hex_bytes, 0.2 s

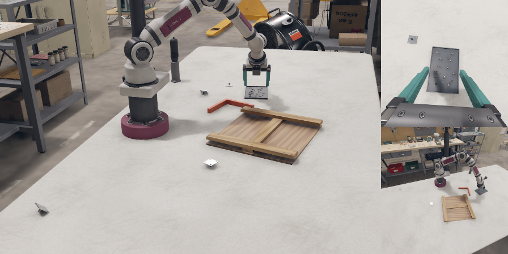R 256 607 1766, 8 84 53, 99 0 -15, 79. Camera 1419, -1 41 91, 100 4 0

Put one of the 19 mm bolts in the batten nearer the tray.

7E98157CF77A8668B31F4
